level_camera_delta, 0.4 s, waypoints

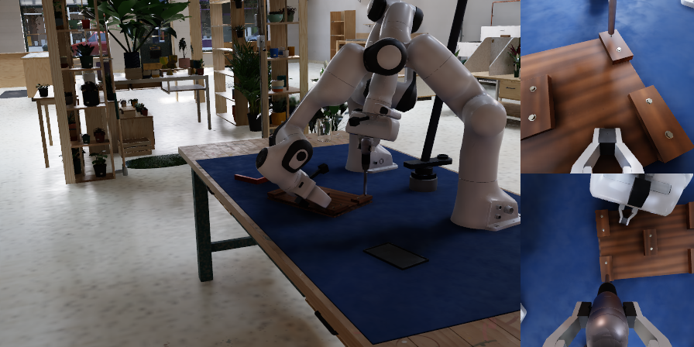R 347 409 1821, -29 93 -22, -62 -1 78, 34. L 187 579 1759, 70 64 31, 41 0 -91, 0. Camera 610, -1 26 97, 100 3 0

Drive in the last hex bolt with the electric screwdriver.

R500503501499500500466 L502504500500500500501
